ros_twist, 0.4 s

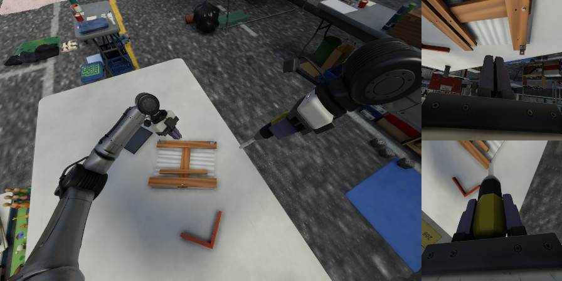R 417 -175 380, 1 45 -89, 72 -63 -31, 32. L 528 148 146, -28 -46 -84, 88 -46 -5, 2. Base. Head 0 62. Camera 224 0 674, 47 0 -88, 0 -100 0

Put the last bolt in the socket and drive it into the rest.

right_twist: {linear: {x: 0.000, y: 0.000, z: 0.000}, angular: {x: 0.00, y: 0.00, z: 0.00}}
right_gripper: {position: 0.000}
left_twist: {linear: {x: -0.090, y: -0.191, z: 0.065}, angular: {x: -0.34, y: 0.33, z: 0.12}}
left_gripper: {position: 0.000}
cmd_vel: {linear: {x: 0.000, y: 0.000}, angular: {z: 0.000}}
head: {pan: 0.00, tilt: 0.00}
